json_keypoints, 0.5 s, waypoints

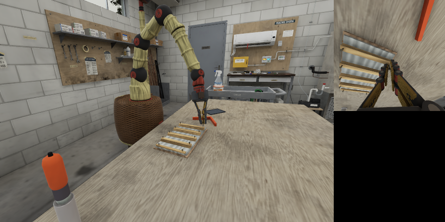R 553 -147 823, 22 -33 -92, 91 42 6, 6. Base. Camera 716 -967 1141, -41 86 -29, 91 42 -3
{"arm": {"points": [527.3, -107.0, 933.2, 541.6, -152.2, 822.2, 565.1, -141.2, 823.8]}, "base": [0.0, 0.0, 0.000]}

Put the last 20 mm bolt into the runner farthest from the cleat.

{"arm": {"points": [526.0, -107.4, 928.4, 541.5, -152.7, 817.6, 565.0, -141.8, 819.5]}, "base": [-0.1, -0.2, 0.000]}
